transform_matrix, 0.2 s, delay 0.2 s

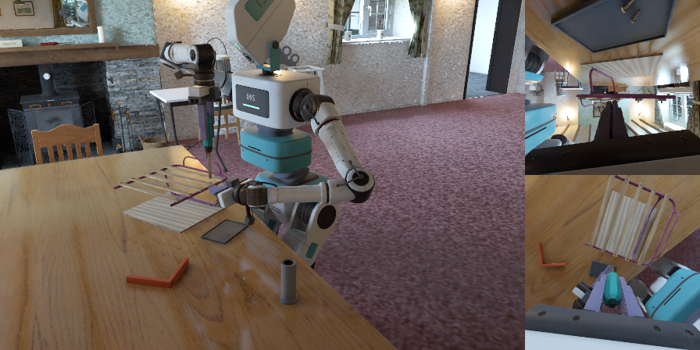R 364 55 1079, 0 0 -100, -87 -50 0, 28. L 364 74 892, 1 -97 -23, 99 4 -14, 2. Base. Camera 1086 1335 1477, -56 -76 -35, -80 60 -2
right matrix: 0.499 -0.866 -0.001 0.364 -0.866 -0.499 0.000 0.055 0.000 0.001 -1.000 1.079; gripper: 0.028
left matrix: -0.143 0.990 0.007 0.364 0.229 0.040 -0.973 0.074 -0.963 -0.138 -0.232 0.892; gripper: 0.002
base: 0.000 0.000 0.000

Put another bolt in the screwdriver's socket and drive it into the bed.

right matrix: 0.499 -0.866 0.000 0.364 -0.866 -0.499 -0.001 0.055 0.001 0.000 -1.000 1.080; gripper: 0.000
left matrix: -0.004 1.000 0.001 0.361 0.154 0.002 -0.988 0.070 -0.988 -0.004 -0.154 0.898; gripper: 0.000
